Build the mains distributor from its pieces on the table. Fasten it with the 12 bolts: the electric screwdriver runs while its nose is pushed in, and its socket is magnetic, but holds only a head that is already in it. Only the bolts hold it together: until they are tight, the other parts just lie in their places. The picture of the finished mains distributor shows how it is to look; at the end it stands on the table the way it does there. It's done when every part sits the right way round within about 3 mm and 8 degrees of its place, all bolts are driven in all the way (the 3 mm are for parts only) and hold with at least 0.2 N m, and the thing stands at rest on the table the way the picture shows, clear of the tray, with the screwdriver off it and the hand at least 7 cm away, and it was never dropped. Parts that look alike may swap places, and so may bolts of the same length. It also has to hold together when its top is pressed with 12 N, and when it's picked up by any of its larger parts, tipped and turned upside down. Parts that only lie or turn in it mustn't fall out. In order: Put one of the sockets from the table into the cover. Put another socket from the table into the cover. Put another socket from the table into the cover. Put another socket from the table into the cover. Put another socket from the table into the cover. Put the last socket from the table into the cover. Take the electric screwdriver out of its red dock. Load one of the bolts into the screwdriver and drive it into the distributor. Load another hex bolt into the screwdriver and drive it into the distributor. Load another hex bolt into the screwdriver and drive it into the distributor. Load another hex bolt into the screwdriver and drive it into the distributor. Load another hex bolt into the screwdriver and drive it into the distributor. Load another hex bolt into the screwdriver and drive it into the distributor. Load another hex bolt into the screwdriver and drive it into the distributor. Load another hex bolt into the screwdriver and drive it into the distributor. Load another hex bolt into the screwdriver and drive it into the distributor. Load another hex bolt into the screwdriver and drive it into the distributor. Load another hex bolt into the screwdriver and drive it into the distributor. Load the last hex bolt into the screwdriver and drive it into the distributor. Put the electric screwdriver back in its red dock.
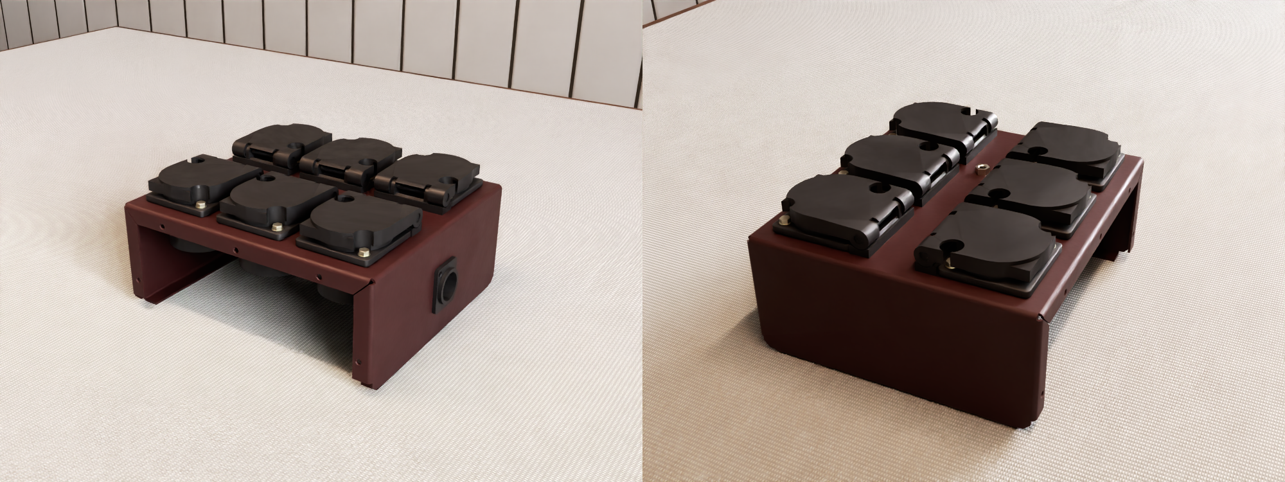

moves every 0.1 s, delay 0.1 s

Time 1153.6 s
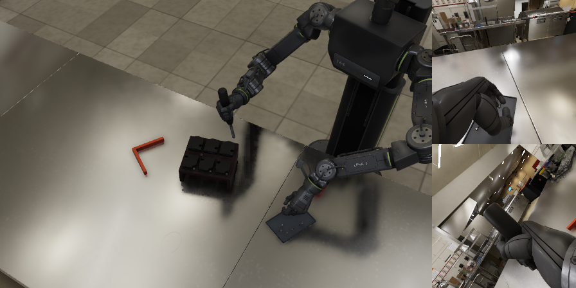C550 R509749494506486401401509492000t530555586i516530560m505528559r493525556l482525553e548788603 L557815451455587522534494594001t515471591i515450592m505464562r492466555l482468550e654743463

R506502461497500475500 L516510475489497478500
R506506460497500475500 L515511477490497479500
R507510460496500475500 L515514479491498481500
R507519461497500476500e520496460 L512516484493498485500
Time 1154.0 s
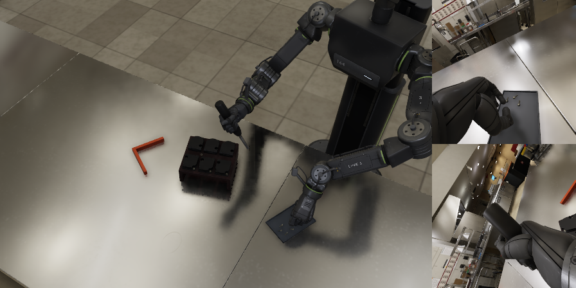C550 R510750481502480402407536491000t530555586i516530560m505528559r493525556l482525553e551787588 L563819442478597510531497595001t515471591i515450592m505464562r492466555l482468550e647740465

R507532463497501477500 L509518490495499490500
R505544469498501480500t498505497e521502475 L505515497
R503551479498501486500 L502509500
R502548489499500492500 L501503501
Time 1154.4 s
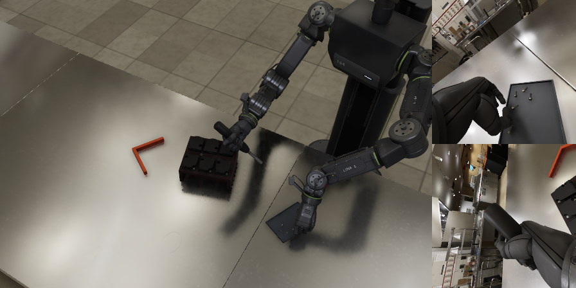C550 R512758468496476403420559489000t530555586i516530560m505528559r493525556l482525553e558787576 L567825437491600504529499596001t515471591i515450592m505464562r492466555l482468550e643742467

R502539496500500496500
R502525499l500510483
R502513500
hold
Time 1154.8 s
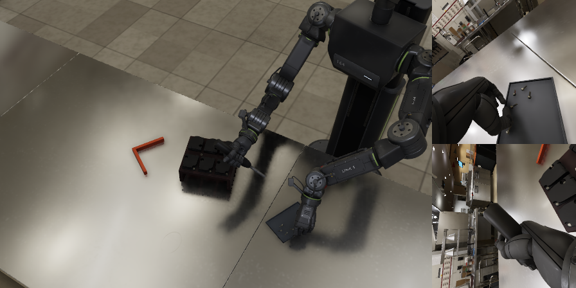C550 R512772465494475403424564488000t530555586i516530560m505528559r493525556l482525553e563790575 L567826437492600503529500596001t515471591i515450592m505464562r492466555l482468550e643743467

hold
hold
hold
Rl499510484
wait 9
Rr498512487
Ri502507487
hold
L500499502
L496501503500501500500
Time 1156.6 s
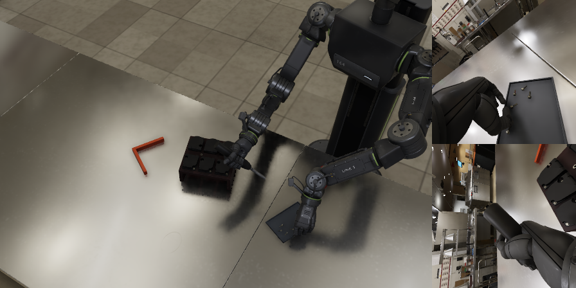C550 R512774465494475403424564488000t530555586i517530560m505528559r492525556l482525553e564790575 L567826437492600503529500596001t515471591i515450592m505464562r492466555l482468550e643743467

L493502504500502500500
L491504504500503500500
L492506504500503500500
L495507503e491505506
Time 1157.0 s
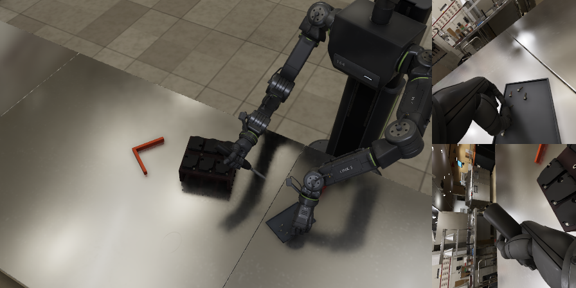C550 R512774465494475403424564488000t530555586i517530560m505528559r492525556l482525553e564790575 L565827438492600503531499595001t515471591i515450592m505464562r492466555l482468550e641744468

Rr499512488 L498507502
L500505501
L501503501
L501502501
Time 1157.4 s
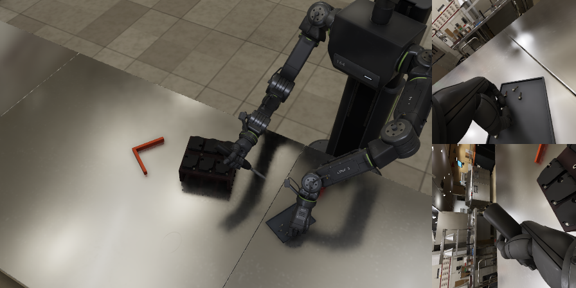C550 R512774465494475403424564488000t530555586i517530560m505528559r493525556l482525553e564790575 L563830438492600504532499595001t515471591i515450592m505464562r492466555l482468550e639745469

hold
L501502502
hold
Ri501508487
Lt499500501
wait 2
Rr498512487
Li500500501
Rt498504496
L502501501t500501501
Rt498504497 Lt500499501i500502501
Lt500496500i500504500
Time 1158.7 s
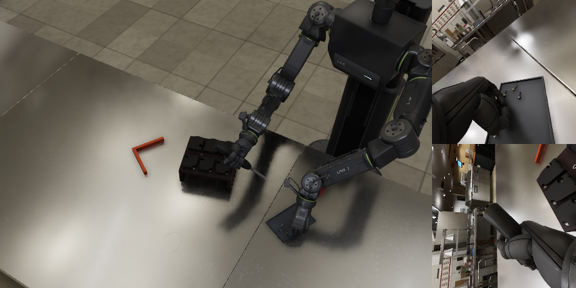C550 R512774465494475403424564488000t530555584i516530560m505528559r492525556l482525553e564790575 L563830438492600503532500595000t515470590i515451591m505464562r492466555l482468550e639746470

Li500505500
Lt500496500i500505500
Rt498503499 Lt500497500
Rr499512487 Lt500500499i500501499
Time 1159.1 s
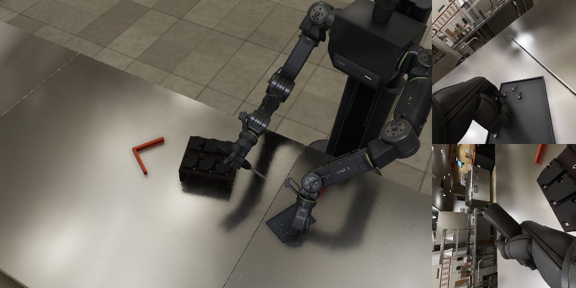C550 R513774465494475403424564488000t530555584i516530560m505528559r492525556l482525553e564790575 L563830438492600503532500595000t515466590i516455592m505464562r492466555l482468550e639746470

Rl500510484 Lt501498498i501503498m500500499r500500499l500499499
Lm500500497r500500497l500500498
Lt500497499
Lm500500497l500500498
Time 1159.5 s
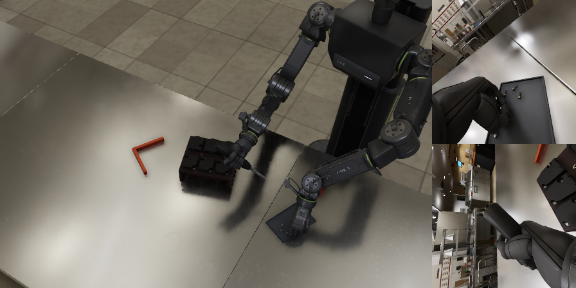C550 R512774465494475403424564488000t530555585i516530560m505528559r493525556l482525553e564790575 L564830438492600503532499595000t515466589i516455591m505464560r492466553l482467548e639746470

Lr500500498
Lm500500498l500499498
L501500501m500500498r500499498
Rt499503498 L501499501
L501497501m500499498r500499498l500499499
L501496501t501498499i500502499
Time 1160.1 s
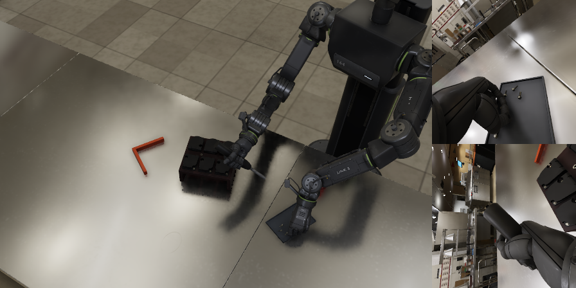C550 R512774465494475403424564488000t530555585i516530560m505528559r493525556l482525553e564790575 L564830438492600503532499595000t515466590i516455591m505464556r492465550l482466546e639746470

L501494502
L501493502i500502499
Rl499510485 L501494502m500500501r499500500
L501496501t500499499r500500501
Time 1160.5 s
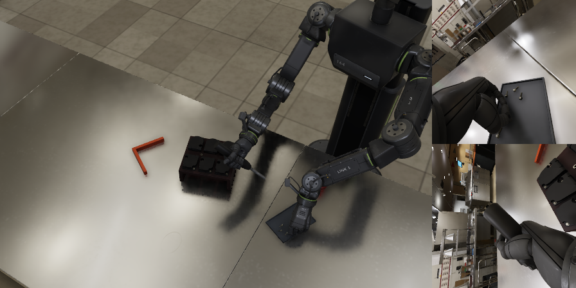C550 R512774465494475403424564488000t530555585i516530560m505528559r493525556l482525553e564790575 L564828438492600503532499595000t515466590i516455591m505463555r492465549l482466545e639745469

Lr500500501
Ri502507487 Ll501501501
hold
hold
Rt498504498 Li500501500m500500501
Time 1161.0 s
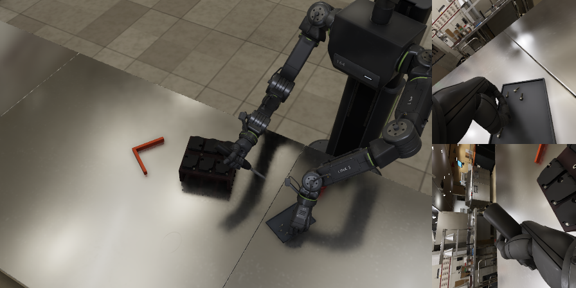C550 R512774465494475403424564488000t530555585i517530560m505528559r493525556l482525553e564790575 L564828438492600504532499595000t515467590i516456591m505463556r492465550l482466546e640744469

hold
hold
hold
Ri501507487
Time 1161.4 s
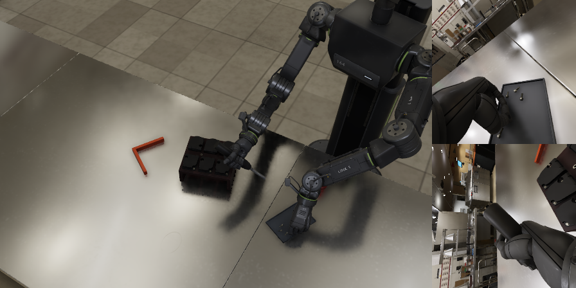C550 R512774465494475403424564488000t530555585i517530560m505528559r493525556l482525553e564790575 L564828438492600504532499595000t515467590i516456591m505463557r492465550l483467546e640744469

hold
Lr500500501
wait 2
Rl499510484
hold
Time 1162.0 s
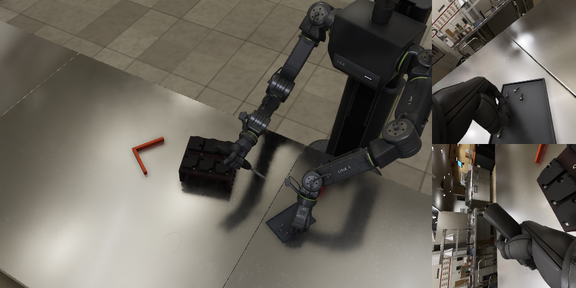C550 R512774465494475403424564488000t530555585i517530560m505528559r493525556l482525553e564790575 L564828438492600504532499595000t515467590i516456591m505463557r492465551l483467546e640744469

hold
Rt498505498 Lt500498500
hold
Li500502499
hold
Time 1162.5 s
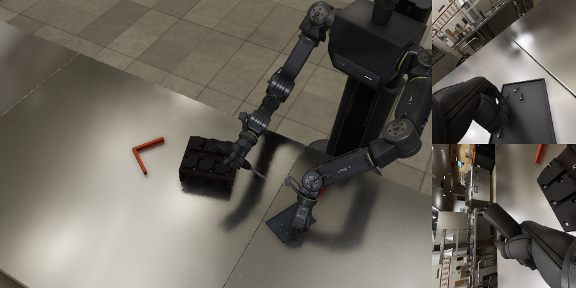C550 R512774465494475403424564488000t530555586i517530560m505528559r493525556l482525553e564790575 L564828438492600504532499595000t515466590i516455592m505463557r492465551l483467546e640744469

hold
Rr498512487
hold
hold
hold
Rt498505496
hold
hold
Rr499512487
hold
hold
Rt499504498
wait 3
Rt498504498
hold
hold
L501497502500499500500
L502495503500497500500
L504493505500493500500
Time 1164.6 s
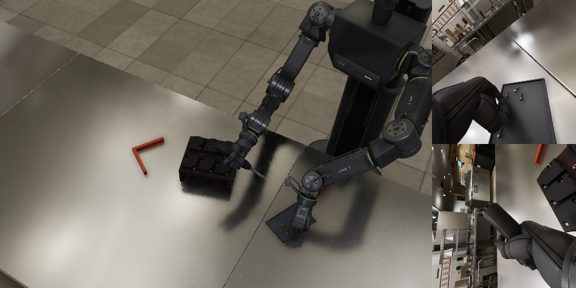C550 R512774465494475403424564488000t530555586i517530560m505528559r493525556l482525553e564790575 L564828438492600504532499595000t515466590i516455592m505463557r492465551l483467546e640744469

L506494508500487500500
L507497511500483500500
L508499512500479500500
L508500513500478500500e489502507
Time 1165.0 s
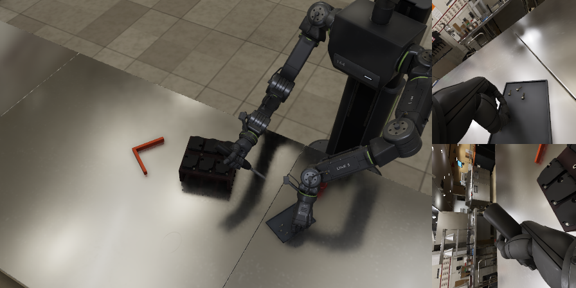C550 R513774465494475403424564488000t530555586i517530560m505528559r493525556l482525553e564790575 L565826440491600503521499598000t515466590i516455592m505463557r492465551l483467546e639744469

Ri501507486 L509499513500477500500
L508498513499477500500
L508499513499477499500
L508499513500477499500
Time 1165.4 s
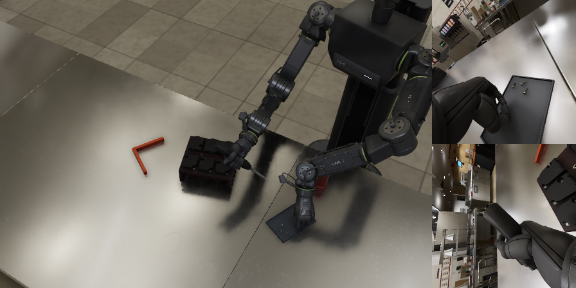C550 R512774465494475403424564488000t530555586i516530560m505528559r493525556l482525553e564790575 L568826444491600500495499600000t515466590i516455592m505463557r492465551l483467546e637744471

L508499513500477499500e486504509
L509499513500477500500i501503498e484500510
L509499512500477500500e482497511
L508499512500477500500
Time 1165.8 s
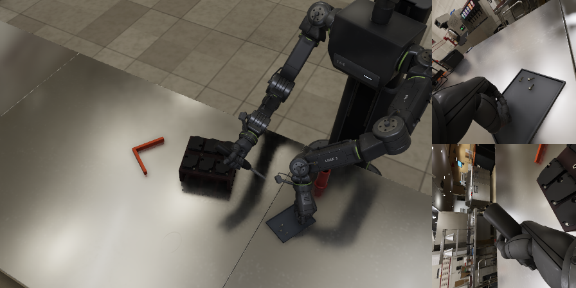C550 R512774465494475403424564488000t530555586i516530560m505528559r493525556l482525553e564790575 L570827448492600498469500595000t515466590i516456591m505463557r492465551l483467546e633745473

L508499511500478500500e484499511
L507499510500481500500e485498511
Rt498503498e496499499 L505500508500485500500
L504503506500490499500e489502509
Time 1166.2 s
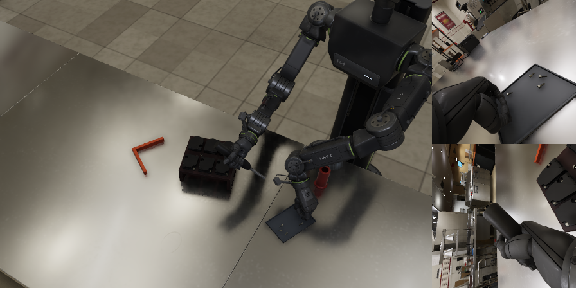C550 R512774465494475403424564488000t530555586i516530560m505528559r493525556l482525553e564790575 L572827451492600496446499584000t515466590i516456591m505463557r492465551l483467546e628744476

Rl500510484 L503508504
Rm499509490 L502508502
Rt498504498
L501502501i500501499
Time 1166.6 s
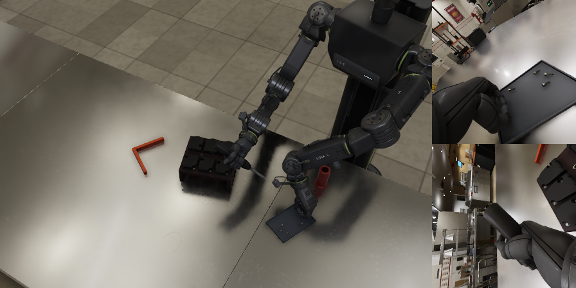C550 R512774465494475403424564488000t530555586i516530560m504528559r493525556l482525553e563790575 L573829453493600495438500579000t515466590i516456591m505463557r492465551l483467546e626744478

Lt500499500i500501500
Lt500501500i500499500
Rm500509489l499510484 Lt500502500i500498500
Lt500503500i500497500
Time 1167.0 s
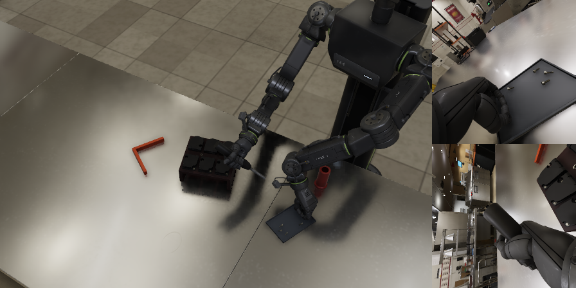C550 R512774465494475403424564488000t530555586i516530560m504528560r493525556l482525553e563790575 L573829453493600495438500579000t515466590i516455592m505463557r492465551l483467546e626745479

Lt500505500i499495500m500500502r500500501l500500501
Lm500501504r500501503l500501503
Li499497500
Rt498504497 Lm500500503r500501503
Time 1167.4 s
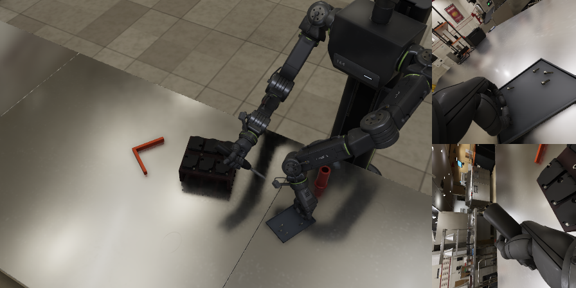C550 R512774465494475403424564488000t530555586i516530560m504528560r493525556l482525553e563790575 L573829453493600495438500579001t515471590i516451591m505463559r492465552l482467547e626745479

Ll500500501
Rm500509489 Ll500500501
hold
Rr498512486
hold
Ri502507487
hold
hold
Rr499512487
hold
hold
Rt499504498
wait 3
Ri501508487
L501498501
L501493501500501500500
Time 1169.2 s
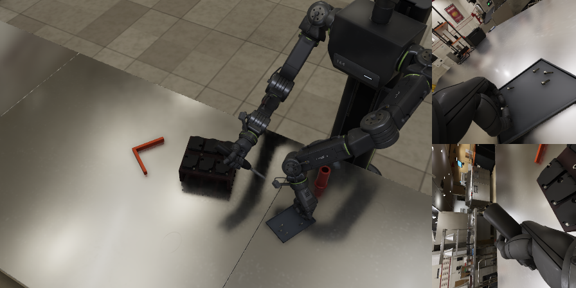C550 R512774465494475403424564488000t531555585i517530560m504528559r493525556l482525553e563790575 L573829453493600495438500579003t515472590i515449592m505463562r492466555l482468550e626745479

L501488501501503500500
L501487500503509500500
L501491499505514500500
L501494499507519500500
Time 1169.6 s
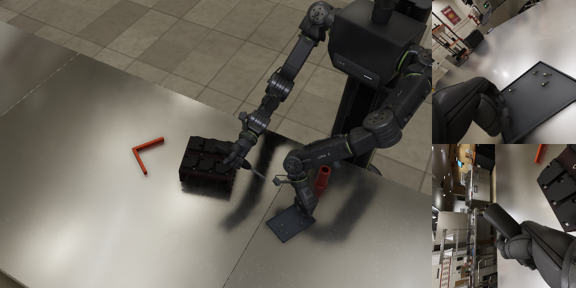C550 R512774465494475403424564488000t531555585i517530560m504528559r493525556l482525553e563790575 L573826453493600497443498582003t515472590i515449592m505463562r492466555l482468550e627743477

L501496499508522500500e513490489
L500496499508523500500
Rm501509489 L500495499508524499500
L500496499508524499500
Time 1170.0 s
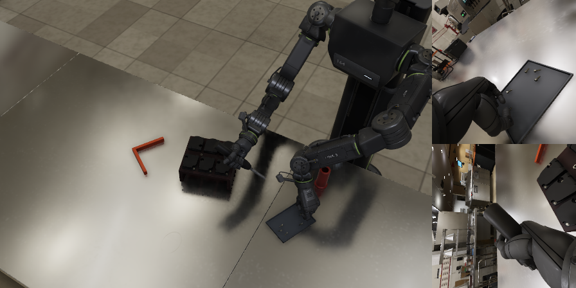C550 R512774465494475403424564488000t531555585i517530560m505528559r493525556l482525553e563790575 L573825452494600508465491593003t515472590i515449592m505463562r492466555l482468550e632739473

Rm500509489 L500496498508524500500
L500497499507524501500
L499497499506524501500
L499497499506524501500e512496493
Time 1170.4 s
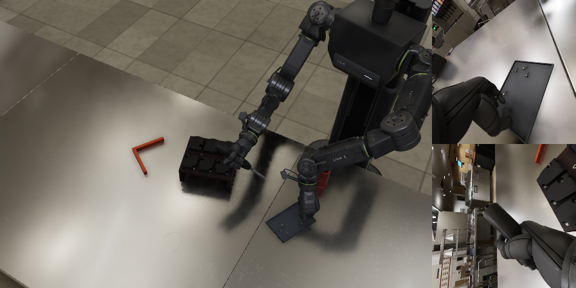C550 R512774465494475403424564488000t531555585i517530560m505528559r493525556l482525553e563790575 L573824452498598517492482598003t515472590i515449592m505463562r492466555l482468550e637737470

Re499500498 L499497499505525501500
Rt498505498 L500497500504525501500
L500497500503525502500
Rr498512488 L501499500503525502500
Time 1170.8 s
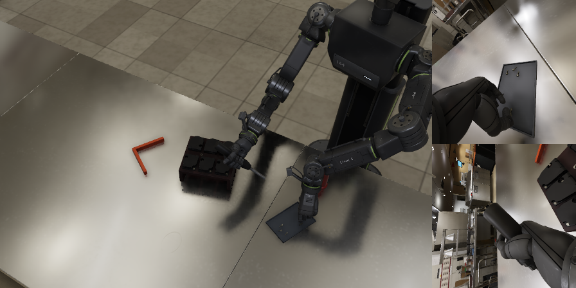C550 R512773465494475403424564488000t530555586i517530560m505528559r493525556l482525553e563790575 L572823452503597523520477595003t515472590i515449592m505463562r492466555l482468550e641735468

L500500500503525503500
L500500500502525503500
L500500500501524504500
L500500500500524504500
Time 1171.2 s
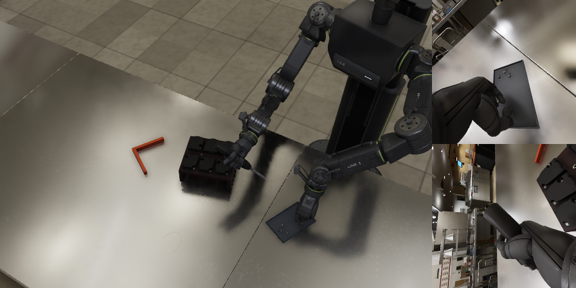C550 R512774465494475403424564488000t530555586i516530560m505528559r492525556l482525553e563790575 L572824451507597524547475585003t515472590i515449592m505463562r492466555l482468550e645735465

L500500501500525505500
Rr499512487 L500500501500525505500
L500500501500525505500
L500500500500524505500
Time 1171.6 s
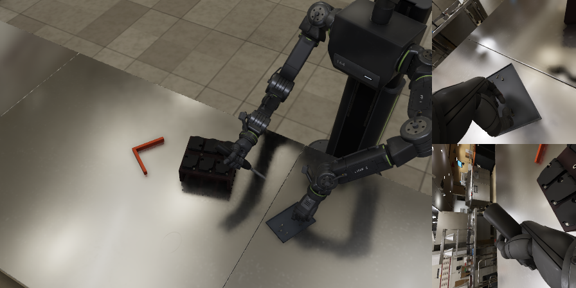C550 R513774465494475403424564488000t530555586i516530560m505528559r492525556l482525553e563790575 L572824451509597522571478567003t515472590i515449592m505463562r492466555l482468550e649737464

L500500500500524505500
L501500500500525505500
Rt498505496m499509489 L501500501500525505500
L500500501500525505500
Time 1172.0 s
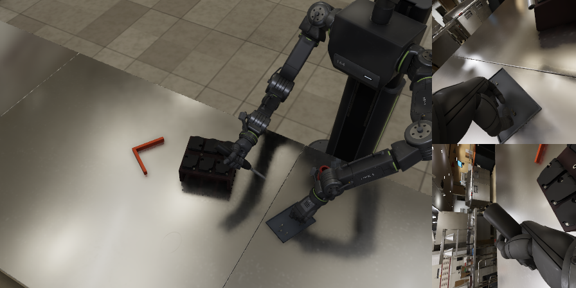C550 R512774465494475403424564488000t530555586i516530560m505528559r493525556l482525553e563790575 L572824451509598520588483545003t515472590i515449592m505463562r492466555l482468550e653740463

L500501500500525504500
L500501500500525504500
Rt498504498 L500501501500525505500
L500501501500525505500
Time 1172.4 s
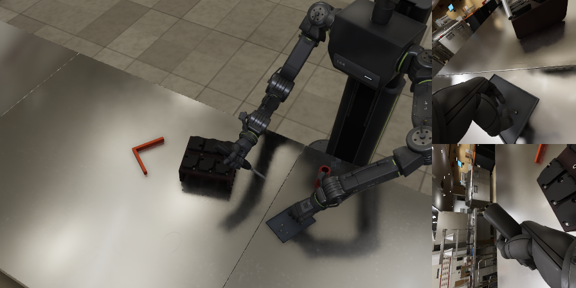C550 R513774465494475403424564488000t530555585i516530560m504528559r493525556l482525553e563790575 L572825450510598517598487518003t515472590i515449592m505463562r492466555l482468550e655746463

L501501502500525505500e494518506
L500500502500525505500
L500500502500525505500
Rt498504498m500509489 L500500501499525505500
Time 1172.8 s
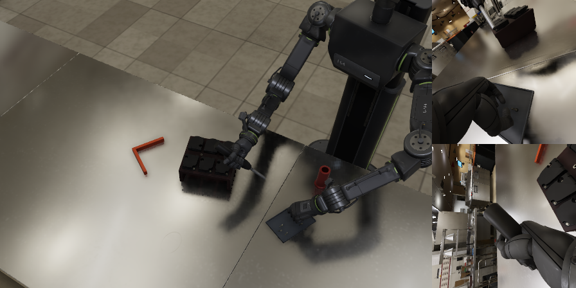C550 R513774465494475403424564488000t530555585i516530560m504528559r493525556l482525553e563790575 L572825450509599515599493489003t515472590i515449592m505463562r492466555l482468550e655752465

L500500501499525505500
Rl499510483 L500500501500524504500
L501500501500522504500
Rt498503498 L501500501500518503500
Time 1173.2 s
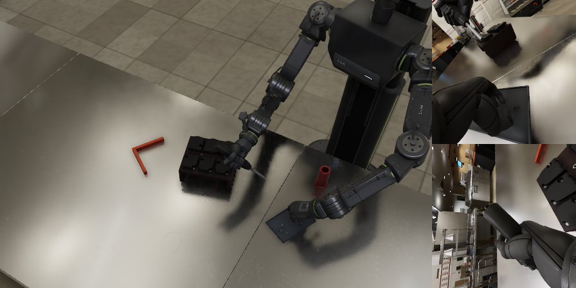C550 R513774465494475403424564488000t530555586i516530560m504528559r493525556l482525553e563790575 L571826450507599512592498462003t515472590i515449592m505463562r492466555l482468550e650756467

L501499502500513502500
hold
L501499502
Ri501507486 L501499502499501500500
